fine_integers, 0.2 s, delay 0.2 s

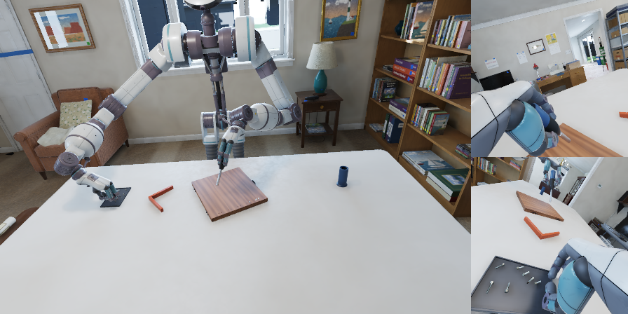R 592 -498 26, -2 9 -100, 29 95 8, 0, tips 24 44 133, 27 72 135, 9 55 93. L 545 60 180, 37 -31 -88, -92 2 -39, 21, tips 22 -36 153, 35 -79 154, 9 -76 154. Base. Camera 1546 199 760, -87 -7 -49, -3 100 -9
59239,-49842,2606,-4509,-30686,-1321,0,2379,4367,13328,2717,7223,13502,880,5461,9253,54509,5974,17976,-20145,21965,-7545,2072,2170,-3643,15284,3451,-7902,15426,867,-7608,15384,0,0,0

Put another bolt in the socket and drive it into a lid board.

59480,-49369,2557,45,-30716,-1565,0,2431,4320,13363,2715,7213,13503,880,5461,9265,54456,6009,18004,-20149,21980,-7560,581,2584,-6736,14189,3018,-5909,14716,834,-6565,14914,-3,4,-1
